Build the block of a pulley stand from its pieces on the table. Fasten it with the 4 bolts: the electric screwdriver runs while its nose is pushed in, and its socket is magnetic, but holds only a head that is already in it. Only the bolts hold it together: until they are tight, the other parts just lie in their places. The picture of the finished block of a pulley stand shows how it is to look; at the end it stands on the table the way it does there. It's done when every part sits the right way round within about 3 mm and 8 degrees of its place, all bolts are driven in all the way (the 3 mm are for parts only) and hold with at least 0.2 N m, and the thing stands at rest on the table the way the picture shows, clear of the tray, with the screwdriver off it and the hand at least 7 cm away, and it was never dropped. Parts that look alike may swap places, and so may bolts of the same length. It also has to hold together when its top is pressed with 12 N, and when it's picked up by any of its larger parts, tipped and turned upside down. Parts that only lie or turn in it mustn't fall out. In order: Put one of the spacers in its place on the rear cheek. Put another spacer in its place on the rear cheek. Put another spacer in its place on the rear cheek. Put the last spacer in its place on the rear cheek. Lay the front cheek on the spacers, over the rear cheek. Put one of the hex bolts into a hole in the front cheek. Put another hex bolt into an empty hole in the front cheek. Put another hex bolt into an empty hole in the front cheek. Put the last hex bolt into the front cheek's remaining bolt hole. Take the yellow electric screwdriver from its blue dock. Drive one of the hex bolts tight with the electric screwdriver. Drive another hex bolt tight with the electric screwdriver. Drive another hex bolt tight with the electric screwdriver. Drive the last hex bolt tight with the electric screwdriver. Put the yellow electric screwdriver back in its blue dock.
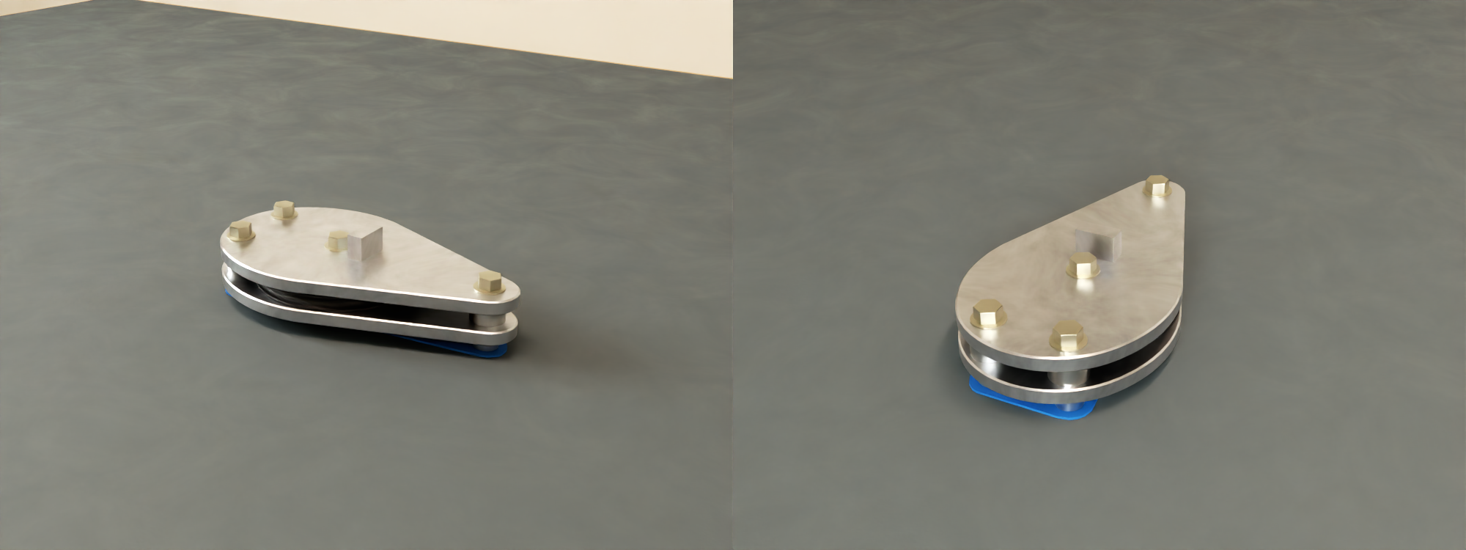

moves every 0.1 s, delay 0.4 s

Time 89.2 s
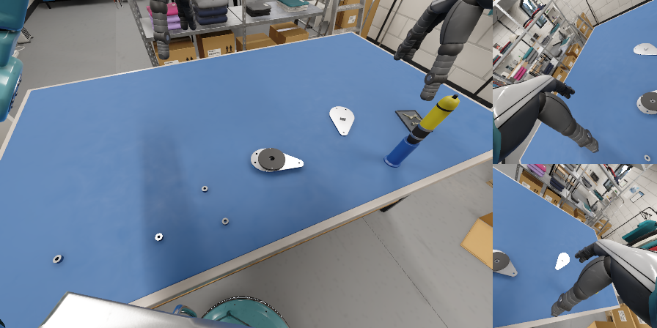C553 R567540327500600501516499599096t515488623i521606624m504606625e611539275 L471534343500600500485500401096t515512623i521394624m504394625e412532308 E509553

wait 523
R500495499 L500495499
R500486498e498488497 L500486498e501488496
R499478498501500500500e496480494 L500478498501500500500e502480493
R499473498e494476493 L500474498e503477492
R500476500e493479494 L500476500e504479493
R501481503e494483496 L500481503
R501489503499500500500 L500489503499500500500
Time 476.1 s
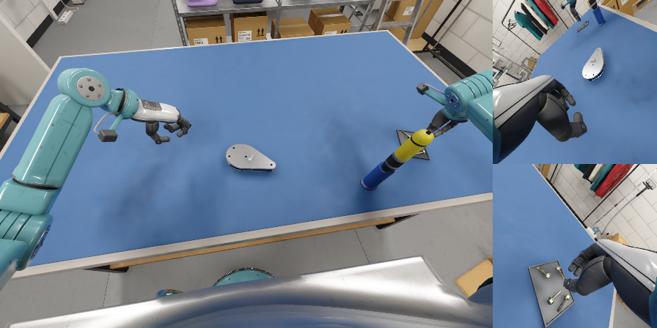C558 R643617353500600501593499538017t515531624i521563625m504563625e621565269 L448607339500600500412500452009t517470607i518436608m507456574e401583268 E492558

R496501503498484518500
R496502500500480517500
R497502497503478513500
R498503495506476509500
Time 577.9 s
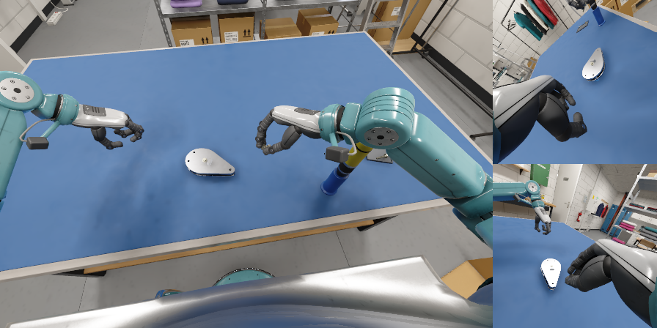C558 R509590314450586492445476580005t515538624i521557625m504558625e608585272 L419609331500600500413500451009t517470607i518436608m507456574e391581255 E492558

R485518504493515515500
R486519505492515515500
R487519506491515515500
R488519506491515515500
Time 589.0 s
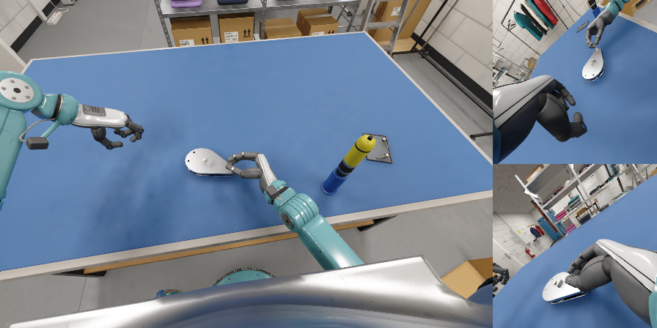C559 R485618323406523525527503596005t515538624i521557625m504558625e566611228 L415609333500600500412500452009t517470607i518436608m507456574e386580257 E492558

R497496501498500492500
hold
hold
hold
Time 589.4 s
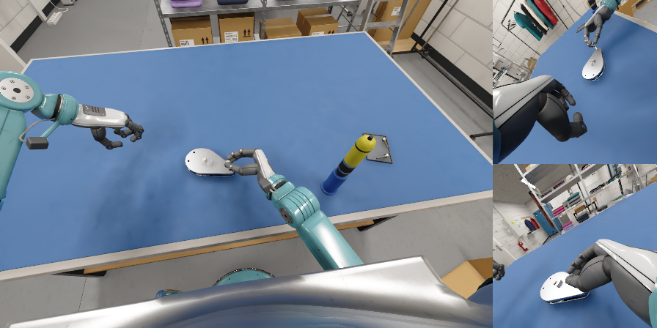C558 R489616321409535523526503597005t515538624i521557625m504558625e569611229 L419609331500600500413500451009t517470607i518436608m507456574e391581255 E492558

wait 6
Rt499502499
hold
hold
hold
hold
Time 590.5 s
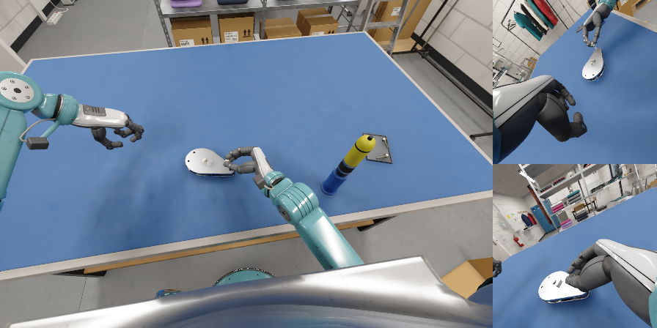C558 R488616322411540523526503597005t515538624i521557625m504558625e568612231 L419609331500600500413500451009t517470607i518436608m507456574e391581255 E492558

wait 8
Rt500503500
hold
hold
hold
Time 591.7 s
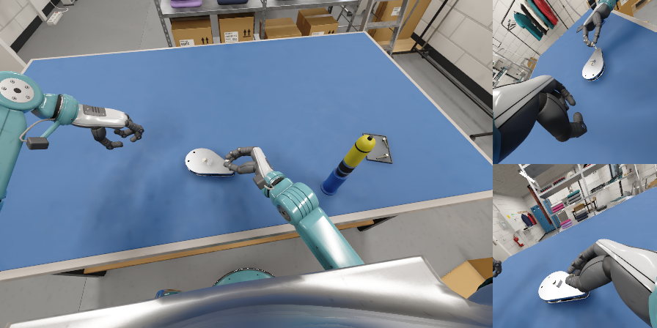C558 R488616322411540523526503597005t515538624i521557625m504558625e568612231 L419609331500600500413500451009t517470607i518436608m507456574e391581255 E492558

hold
hold
hold
hold
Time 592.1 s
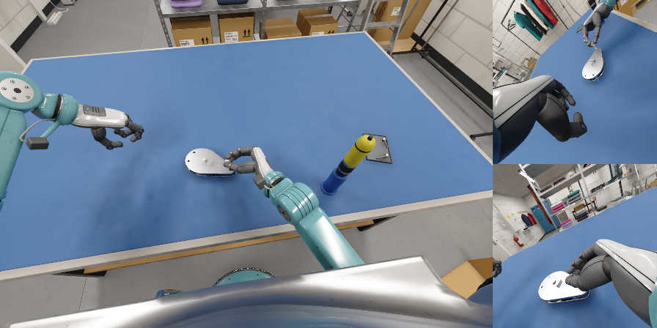C558 R488616322411540523526503597005t515538624i521557625m504558625e568612231 L419609331500600500413500451009t517470607i518436608m507456574e391581255 E492558

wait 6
R499502500499500499500e505500504
R499503499
R499504499499500499500e506500505
R499504499499500499500
R500503500e506500505
R500503500500500501500
R500503500501500502500e508499503
